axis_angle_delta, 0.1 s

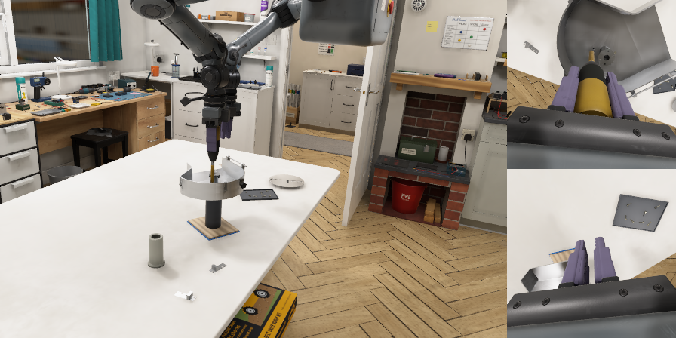R 451 -204 253, 2 2 -100, -56 -83 -3, 13. L 347 62 293, -1 0 -100, 27 -96 0, 36. Base. Camera -260 1127 652, 38 -86 -33, -91 -42 6

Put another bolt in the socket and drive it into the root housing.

right position: -0.1 -0.2 0.0; rotation: -0.56 0.33 -0.76 2.5
left position: 0.0 0.0 -0.2; rotation: -0.44 -0.61 -0.66 0.1; gripper: 2.7
base: 0.0 0.0 0.0
